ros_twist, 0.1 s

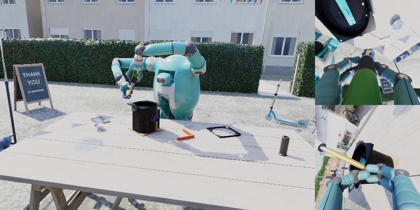R 418 -98 224, 30 84 -45, 31 -53 -79, 0, tips 0 -3 127, 12 5 131, -12 4 130. L 453 -28 357, -20 -48 -85, 85 -52 10, 26, tips 0 21 144, 12 -23 146, -12 -21 146. Base. Camera 1515 1065 587, -75 -61 -26, -64 77 3

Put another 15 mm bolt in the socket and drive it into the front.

right_twist: {linear: {x: 0.000, y: -0.001, z: 0.003}, angular: {x: -0.04, y: 0.01, z: -0.01}}
right_gripper: {position: 0.000}
right_thumb: {thumb_x: 0.000, thumb_y: 0.000, thumb_z: 0.000}
right_index: {index_x: 0.000, index_y: 0.000, index_z: 0.000}
right_middle: {middle_x: 0.000, middle_y: 0.000, middle_z: 0.000}
left_twist: {linear: {x: -0.004, y: 0.001, z: 0.000}, angular: {x: -0.17, y: -0.56, z: -0.88}}
left_gripper: {position: 0.011}
left_thumb: {thumb_x: 0.000, thumb_y: 0.000, thumb_z: 0.000}
left_index: {index_x: 0.000, index_y: 0.000, index_z: 0.000}
left_middle: {middle_x: 0.000, middle_y: 0.000, middle_z: 0.000}
cmd_vel: {linear: {x: 0.000, y: 0.000}, angular: {z: 0.00}}
